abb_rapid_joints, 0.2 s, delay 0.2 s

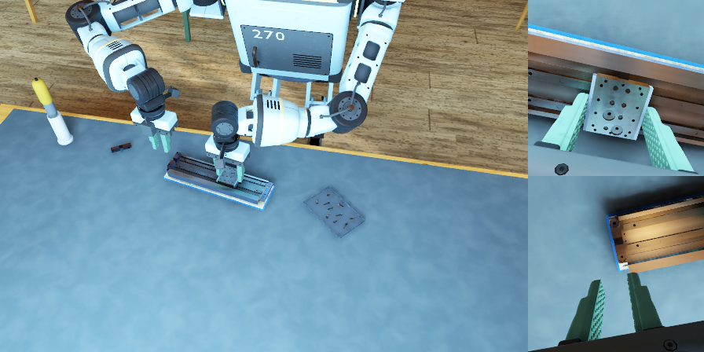R joints 95 62 -81 118 -102 86 -115, 432 -297 110, 1 0 -100, 17 98 0, 25. L joints 83 -6 -77 76 -125 96 65, 439 -103 40, 1 0 -100, -20 -98 0, 56. Torso joints 425. Base. Camera 1236 161 1013, -63 -13 -76, -19 98 -1
T_ROB_R: MoveAbsJ [95.4,62.2,-81.4,117.8,-102.4,86.0,-114.7], vmax, fine, tool0;
T_ROB_R: g_MoveTo 25.2;
T_ROB_L: MoveAbsJ [82.7,-5.6,-76.9,76.3,-125.3,96.0,64.9], vmax, fine, tool0;
T_ROB_L: g_MoveTo 56.3;
Set_torso [425.2];
Set_base [0.0,0.0,0.0];

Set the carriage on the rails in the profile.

T_ROB_R: MoveAbsJ [95.3,62.2,-81.4,117.8,-102.3,86.0,-114.7], vmax, fine, tool0;
T_ROB_L: MoveAbsJ [82.6,-5.3,-77.1,77.5,-125.8,96.0,65.7], vmax, fine, tool0;
T_ROB_L: g_MoveTo 46.3;
Set_base [0.0,0.2,0.0];
